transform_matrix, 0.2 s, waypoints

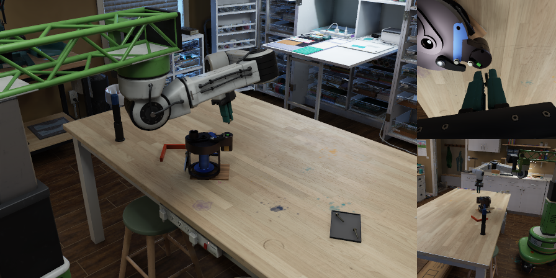R 812 131 225, 7 -19 -98, 99 9 5, 11. Base. Camera -337 -894 896, 64 63 -44, 69 -72 -2
matrix: -0.083 0.994 0.070 0.812 0.978 0.094 -0.187 0.131 -0.192 0.053 -0.980 0.225; gripper: 0.011
base: 0.000 0.000 0.000

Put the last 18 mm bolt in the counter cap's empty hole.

matrix: -0.129 0.990 0.056 0.812 0.971 0.137 -0.195 0.146 -0.200 0.029 -0.979 0.209; gripper: 0.000
